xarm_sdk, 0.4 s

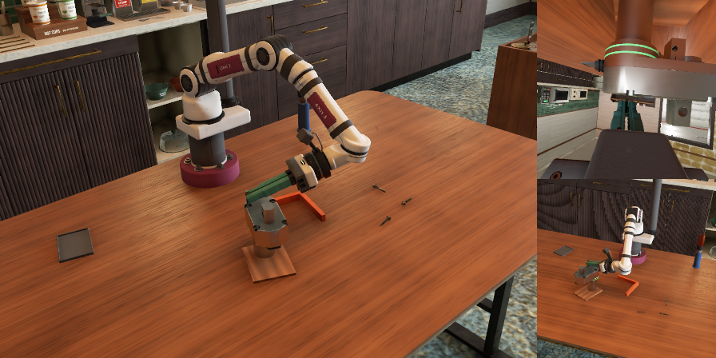R 405 -134 159, -38 -87 -31, 92 -40 0, 4. Camera 1208 -676 737, -70 52 -49, 61 79 -5
arm.set_servo_cartesian([405.2, -134.2, 159.0, 179.8, 72.0, 66.2])
arm.set_gripper_position(39)

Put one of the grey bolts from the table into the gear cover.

arm.set_servo_cartesian([405.1, -134.2, 154.4, 179.9, 72.0, 66.2])
arm.set_gripper_position(0)
